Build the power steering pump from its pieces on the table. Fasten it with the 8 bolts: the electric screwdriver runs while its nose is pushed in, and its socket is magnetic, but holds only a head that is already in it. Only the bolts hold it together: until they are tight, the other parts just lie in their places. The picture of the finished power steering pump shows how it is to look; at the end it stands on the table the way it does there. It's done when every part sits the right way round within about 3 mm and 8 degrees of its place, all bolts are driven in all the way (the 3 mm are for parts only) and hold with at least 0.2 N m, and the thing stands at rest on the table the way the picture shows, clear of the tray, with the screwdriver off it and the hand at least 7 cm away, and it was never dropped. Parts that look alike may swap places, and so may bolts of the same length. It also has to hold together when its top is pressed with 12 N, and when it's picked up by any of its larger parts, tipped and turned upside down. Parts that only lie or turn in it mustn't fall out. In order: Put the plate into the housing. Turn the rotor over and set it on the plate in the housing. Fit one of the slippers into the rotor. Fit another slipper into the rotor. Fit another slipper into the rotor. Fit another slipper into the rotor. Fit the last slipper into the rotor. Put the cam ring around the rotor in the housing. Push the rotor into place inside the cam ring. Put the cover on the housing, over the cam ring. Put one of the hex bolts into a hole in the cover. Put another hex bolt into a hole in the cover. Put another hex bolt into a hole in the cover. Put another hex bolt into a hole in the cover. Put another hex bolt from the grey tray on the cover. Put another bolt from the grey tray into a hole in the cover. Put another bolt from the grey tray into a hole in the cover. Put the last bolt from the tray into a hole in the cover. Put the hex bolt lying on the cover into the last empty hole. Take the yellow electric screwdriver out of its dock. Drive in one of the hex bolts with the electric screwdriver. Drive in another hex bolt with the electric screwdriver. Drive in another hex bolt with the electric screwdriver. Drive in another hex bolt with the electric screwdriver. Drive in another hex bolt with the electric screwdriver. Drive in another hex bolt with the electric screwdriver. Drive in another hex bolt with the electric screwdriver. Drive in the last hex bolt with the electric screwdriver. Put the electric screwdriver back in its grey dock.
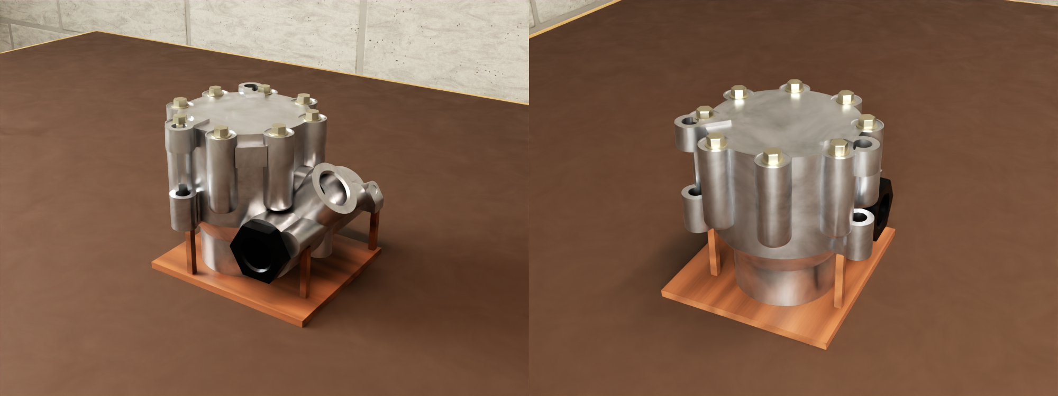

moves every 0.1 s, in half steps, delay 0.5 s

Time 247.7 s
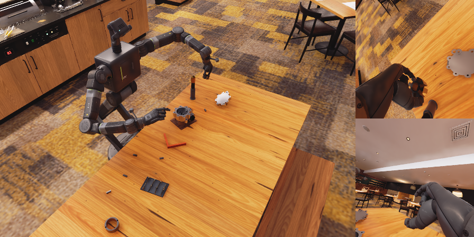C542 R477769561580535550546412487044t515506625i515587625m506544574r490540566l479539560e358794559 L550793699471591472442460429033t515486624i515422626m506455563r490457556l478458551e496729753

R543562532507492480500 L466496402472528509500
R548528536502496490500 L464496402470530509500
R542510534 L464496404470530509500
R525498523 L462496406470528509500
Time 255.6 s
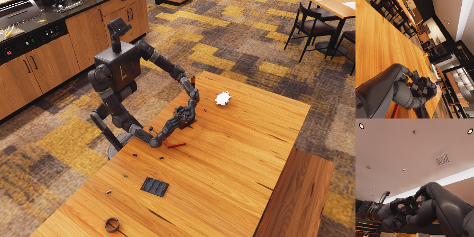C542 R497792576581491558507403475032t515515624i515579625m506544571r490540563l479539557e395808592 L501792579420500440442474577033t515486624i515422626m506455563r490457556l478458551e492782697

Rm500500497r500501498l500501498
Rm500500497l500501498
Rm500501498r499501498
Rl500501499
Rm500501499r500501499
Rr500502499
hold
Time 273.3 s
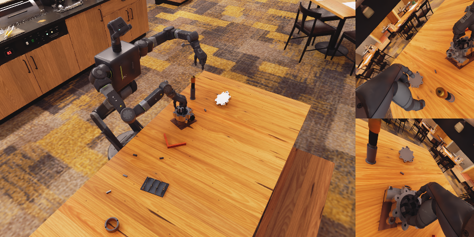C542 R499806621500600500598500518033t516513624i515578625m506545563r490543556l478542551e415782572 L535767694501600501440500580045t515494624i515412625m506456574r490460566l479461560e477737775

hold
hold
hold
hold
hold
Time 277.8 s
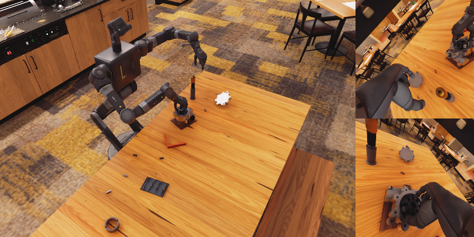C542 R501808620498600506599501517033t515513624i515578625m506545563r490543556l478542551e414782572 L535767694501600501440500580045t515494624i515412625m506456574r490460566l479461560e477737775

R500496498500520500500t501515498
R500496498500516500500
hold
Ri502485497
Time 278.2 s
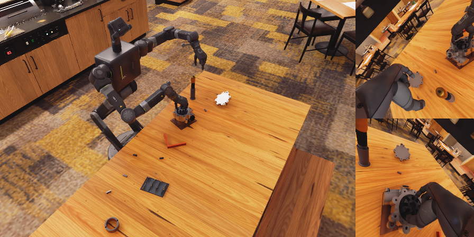C542 R502808621499600506600501505029t515516624i515576625m506545563r490543556l478542551e415783574 L535767694501600501440500580045t515494624i515412625m506456574r490460566l479461560e477737775

hold
hold
hold
hold
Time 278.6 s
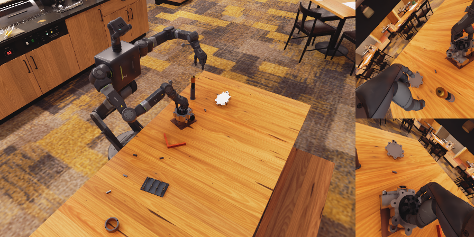C542 R502808621499600507600501494029t515517624i515576625m506545563r490543556l478542551e416784575 L535767694501600501440500580045t515494624i515412625m506456574r490460566l479461560e477737775

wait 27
Rt502515497
hold
hold
Rt501515498
hold
hold
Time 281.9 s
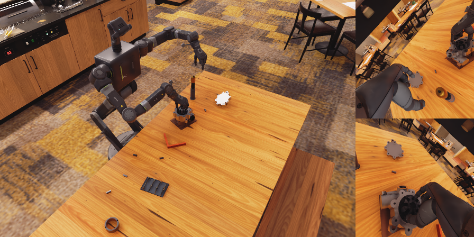C542 R502808621499600506600501494029t515516624i516576625m506545563r490543556l478542551e416784575 L535767694501600501440500580045t515494624i515412625m506456574r490460566l479461560e477737775

hold
hold
hold
hold
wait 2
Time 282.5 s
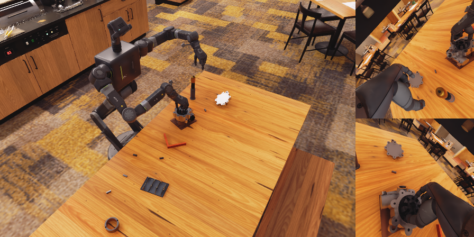C542 R502808621499600506600501494029t516516624i516575625m506545563r490543556l478542551e416784575 L535767694501600501440500580045t515494624i515412625m506456574r490460566l479461560e477737775

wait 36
R498496498502502498500
R498496494504502496500
R498500492504502496500
R498504494
R498506496
R498508498
R496508498
R496508498
R496506498
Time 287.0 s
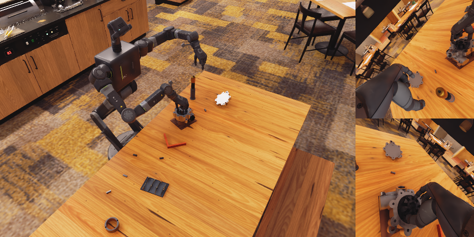C542 R503809620501600509600500493029t516516624i516575625m506545563r490543556l478542551e415785575 L535767694501600501440500580045t515494624i515412625m506456574r490460566l479461560e477737775

R496504498
R498502500t500516497
hold
R498496500
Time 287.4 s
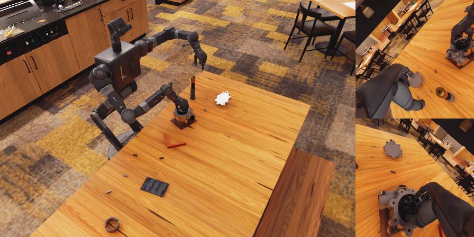C542 R503811619501600509600500493029t516516624i516575625m506545563r490543556l478542551e414786575 L535767694501600501440500580045t515494624i515412625m506456574r490460566l479461560e477737775

Rt501515497i501485497
hold
hold
hold
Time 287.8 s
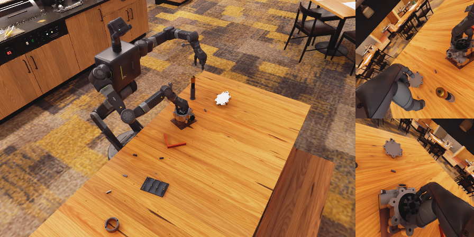C542 R503812619501600509600500493028t515517624i516575625m506545563r490543556l478542551e413786575 L535767694501600501440500580045t515494624i515412625m506456574r490460566l479461560e477737775

hold
hold
hold
hold
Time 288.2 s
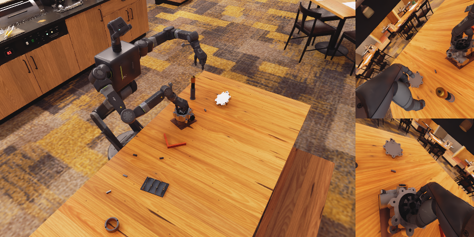C542 R503812619501600509600500493028t515517624i515575625m506545563r490543556l478542551e413786575 L535767694501600501440500580045t515494624i515412625m506456574r490460566l479461560e477737775

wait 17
Rt502515498
hold
hold
hold
Rt501515497
hold
hold
hold
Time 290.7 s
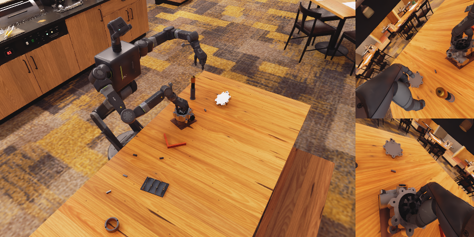C542 R503812619501600509600500493028t516517624i515575625m506545563r490543556l478542551e413786575 L535767694501600501440500580045t515494624i515412625m506456574r490460566l479461560e477737775

hold
hold
hold
hold
Rt500515498
hold
hold
Rt501515497
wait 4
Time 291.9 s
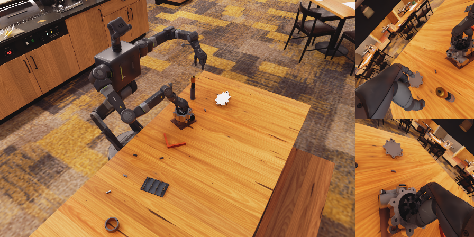C542 R503812619501600509600500493028t515517624i515575625m506545563r490543556l478542551e413786575 L535767694501600501440500580045t515494624i515412625m506456574r490460566l479461560e477737775

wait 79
R496496502
hold
Rt501511498i501489498
Rt500504500i500496500
Rt500499500i500501500
Rt500499500i500501500
Rt500498500i500501500
Rt500494500i500506500m500499504r500499504l500499503
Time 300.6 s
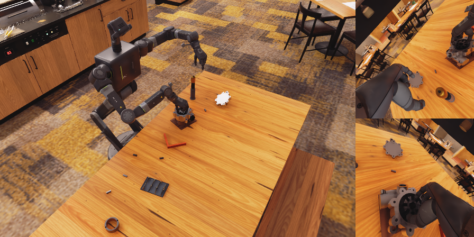C542 R502812620501600509600500493028t515517624i515575625m506545563r490543556l478542551e413786575 L535767694501600501440500580045t515494624i515412625m506456574r490460566l479461560e477737775

Rt500493500i500507500m500499506r500499505l500498505
Rm500500506r500499505l501498506
Rm500500506r500499505l500499504
Rt500496500m500500505r500499505l500499503
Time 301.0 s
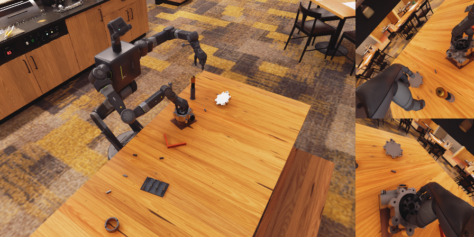C542 R502812620501600509600500493030t515516624i515577625m506545563r490543556l478542551e413786575 L535767694501600501440500580045t515494624i515412625m506456574r490460566l479461560e477737775

Ri500501500m500499504r500499504
Rt500495500
Ri500502500m500500501l500500501
R498494498t500494500
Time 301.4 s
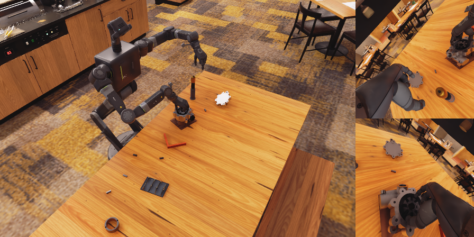C542 R502812620501600509600500493037t515512624i515583625m506544570r490541562l479539557e413786575 L535767694501600501440500580045t515494624i515412625m506456574r490460566l479461560e477737775

R498488498
R498480500i501502500
R496474502t501495500
R498468502t500501500i500499500
R496466498t500503500
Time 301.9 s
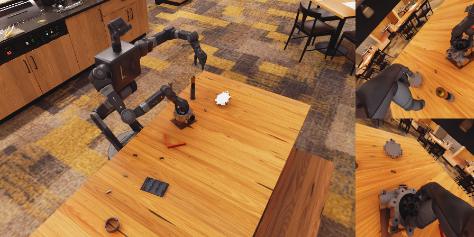C542 R502812620501600509600500493037t515511624i515583625m506543574r490540566l479539560e414786575 L535767694501600501440500580045t515494624i515412625m506456574r490460566l479461560e477737775

R483468479e495484480
R466474458500502500500
R451474440500504500500
R441472431
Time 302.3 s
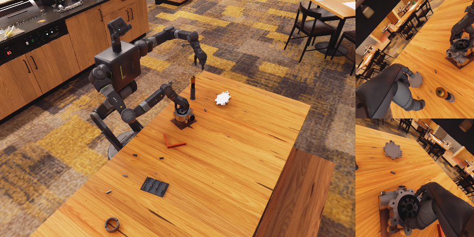C542 R502807620501600509600500493043t515506624i515585625m506544574r490540566l479539560e415785575 L535767694501600501440500580045t515494624i515412625m506456574r490460566l479461560e477737775

R437466425498504500500
R436464421
R434464419498504502500
R432466415498504502500
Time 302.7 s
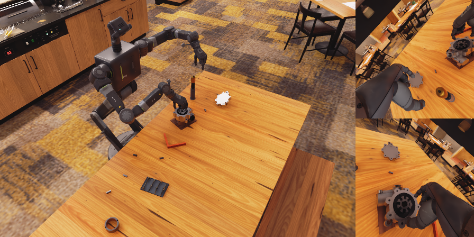C542 R497802613501600508600500491040t515509624i515584625m506544574r490540566l479539560e411783569 L535767694501600501440500580045t515494624i515412625m506456574r490460566l479461560e477737775

R430468415498504502500
R432468417498502502500e424470450
R432466417498502502500
R434464417498504500500
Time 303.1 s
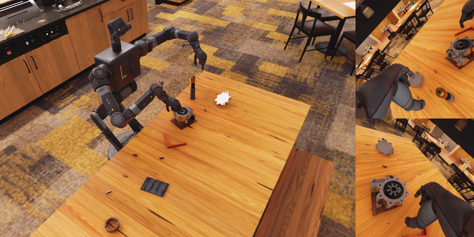C542 R485796598502600507599499489040t515509624i515584625m506544574r490540566l479539560e399781559 L535767694501600501440500580045t515494624i515412625m506456574r490460566l479461560e477737775

R432466419498504500500
R432466419498504500500
R432466419498504502500
R432466421498504502500
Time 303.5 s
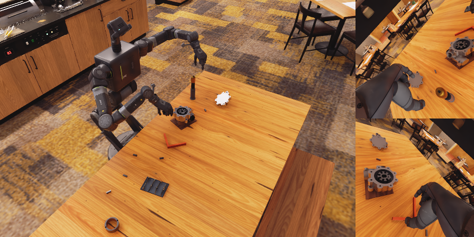C542 R472789581501600506599500487040t515509624i515584625m506544574r490540566l479539560e384776549 L534767694501600501440500580045t515494624i515412625m506456574r490460566l479461560e477737775

R433468425498504502500
R433468423
R434468421498504500500
R434468419498504500500
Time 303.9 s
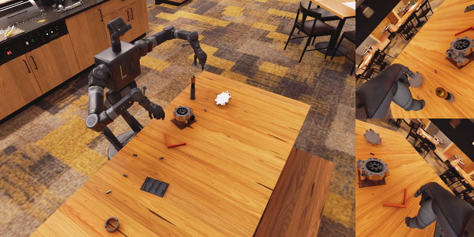C542 R459783566501600504599499484040t515509624i515584625m506544574r490540566l479539560e367769543 L534767694501600501440500580045t515494624i515412625m506456574r490460566l479461560e477737775

R434466421498504502500
R434464421498504502500
R439466425
R445472433498502500500
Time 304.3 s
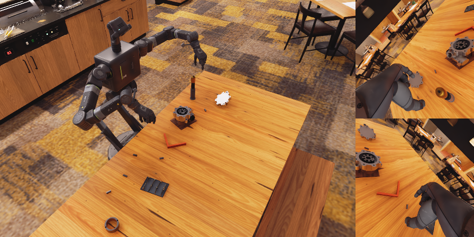C542 R446777550501600503598499482040t515509624i515584625m506544574r490540566l479539560e351761541 L534767694501600501440500580045t515494624i515412625m506456574r490460566l479461560e477737775

R456478446498502500500
R466482460
R483488477
hold
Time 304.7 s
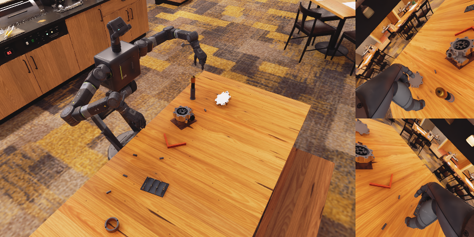C542 R433770535501600501598500479040t515509624i515584625m506544574r490540566l479539560e337752542 L534766694501600501440500580045t515494624i515412625m506456574r490460566l479461560e477737775

hold
R500500500
hold
hold
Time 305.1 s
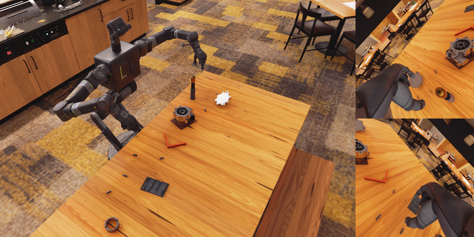C542 R426766527501600500598499478040t515509624i515584625m506544574r490540566l479539560e331745544 L534766694501600501440500580045t515494624i515412625m506456574r490460566l479461560e477737775

hold
B503506500
B508519500
B515534500
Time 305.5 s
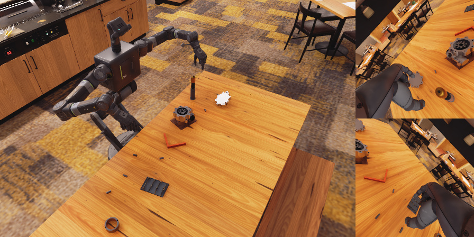C542 R426766526501600500598499478040t515509624i515584625m506544574r490540566l479539560e331745544 L534766694501600501440500580045t515494624i515412625m506456574r490460566l479461560e477737775

B519544500
B522550500
B521548500
L498496496500500500500 B518539499
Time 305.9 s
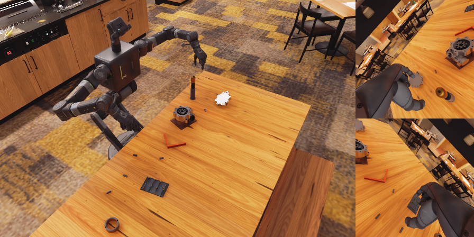C542 R427767527501600501598499478040t515509624i515584625m506544574r490540566l479539560e334745546 L535765695501600501440500580045t515494624i515412625m506456574r490460566l479461560e480737777

R490502492500502500500 B512526499
hold
hold
hold
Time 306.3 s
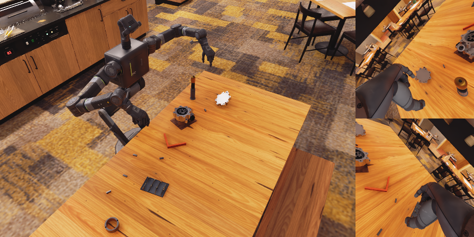C542 R448766541501600500598499479040t515509624i515584625m506544574r490540566l479539560e351746557 L556767708500600500440500580045t515494624i515412625m506456574r490460566l479461560e497737789

hold
hold
hold
hold
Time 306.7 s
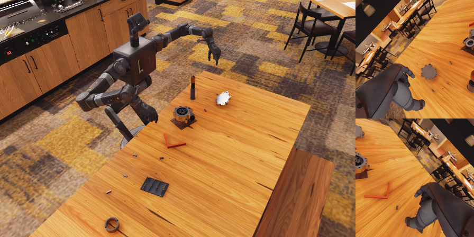C542 R453767543500600500597500477040t515509624i515584625m506544574r490540566l479539560e357745562 L561767711500600501441500580045t515494624i515412625m506456574r490460566l479461560e504737792

hold
hold
hold
hold
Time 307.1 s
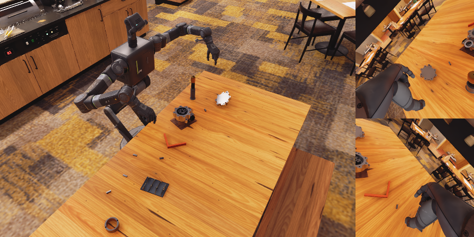C542 R452766543501600500597499477040t515509624i515584625m506544574r490540566l479539560e357745561 L561766711501600501441500580045t515494624i515412625m506456574r490460566l479461560e504737792

hold
R502504500 L502504500
R502516500e502520498 L502516500e502522498
R500528500e504536498 L500528500e504542496
